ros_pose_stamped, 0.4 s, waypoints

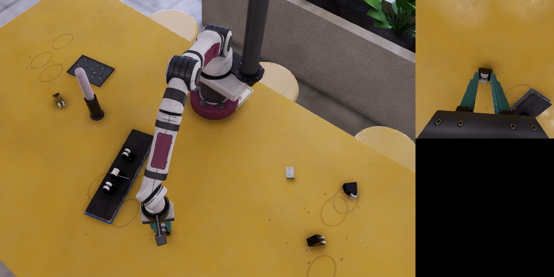R 471 177 805, 0 0 -100, 71 -70 0, 26. Camera 673 495 1875, -41 -32 -85, -62 79 0
pose: {position: {x: 0.4707, y: 0.1774, z: 0.8054}, orientation: {x: -0.923, y: -0.384, z: 0.000, w: 0.002}}
gripper: {position: 0.0257}

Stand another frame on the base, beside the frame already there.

pose: {position: {x: 0.4710, y: 0.1771, z: 0.8099}, orientation: {x: -0.922, y: -0.386, z: 0.000, w: 0.002}}
gripper: {position: 0.0000}
